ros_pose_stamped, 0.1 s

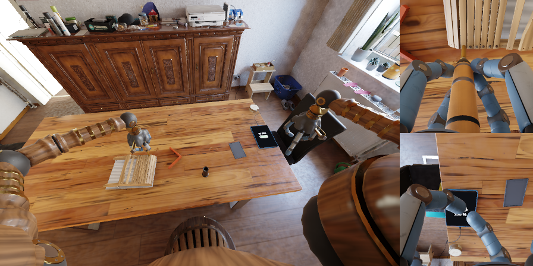R 518 -632 318, 0 -1 -100, 70 71 0, 9, tips 0 -15 163, 146 0 158, 0 14 163, -146 0 158. L 670 287 178, 5 2 -100, -63 78 -1, 20, tips 0 22 178, 23 -15 178, -8 -17 176, -15 8 176. Base. Camera 111 -13 991, 61 -9 -79, -14 -99 0
right_pose: {position: {x: 0.5177, y: -0.6317, z: 0.3182}, orientation: {x: 0.380, y: 0.925, z: -0.003, w: 0.004}}
right_gripper: {position: 0.0094}
right_thumb: {thumb_x: 0.0000, thumb_y: -0.0146, thumb_z: 0.1633}
right_index: {index_x: 0.1458, index_y: 0.0000, index_z: 0.1576}
right_middle: {middle_x: 0.0004, middle_y: 0.0144, middle_z: 0.1628}
right_ring: {ring_x: -0.1457, ring_y: 0.0001, ring_z: 0.1578}
left_pose: {position: {x: 0.6703, y: 0.2872, z: 0.1782}, orientation: {x: -0.335, y: 0.942, z: 0.002, w: 0.028}}
left_gripper: {position: 0.0196}
left_thumb: {thumb_x: 0.0000, thumb_y: 0.0223, thumb_z: 0.1782}
left_index: {index_x: 0.0227, index_y: -0.0150, index_z: 0.1779}
left_middle: {middle_x: -0.0081, middle_y: -0.0169, middle_z: 0.1761}
left_ring: {ring_x: -0.0150, ring_y: 0.0078, ring_z: 0.1763}
base: {forward: 0.0000, left: 0.0000, turn_left: 0.000}

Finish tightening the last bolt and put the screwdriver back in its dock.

right_pose: {position: {x: 0.5179, y: -0.6316, z: 0.3182}, orientation: {x: 0.380, y: 0.925, z: -0.003, w: 0.004}}
right_gripper: {position: 0.0097}
right_index: {index_x: 0.1454, index_y: 0.0000, index_z: 0.1578}
right_middle: {middle_x: 0.0004, middle_y: 0.0147, middle_z: 0.1630}
right_ring: {ring_x: -0.1456, ring_y: 0.0001, ring_z: 0.1579}
left_pose: {position: {x: 0.6702, y: 0.2877, z: 0.1777}, orientation: {x: -0.334, y: 0.942, z: 0.005, w: 0.028}}
left_gripper: {position: 0.0046}
left_thumb: {thumb_x: 0.0010, thumb_y: 0.0177, thumb_z: 0.1757}
left_index: {index_x: 0.0120, index_y: -0.0048, index_z: 0.1736}
left_middle: {middle_x: -0.0054, middle_y: -0.0137, middle_z: 0.1740}
left_ring: {ring_x: -0.0117, ring_y: 0.0050, ring_z: 0.1742}
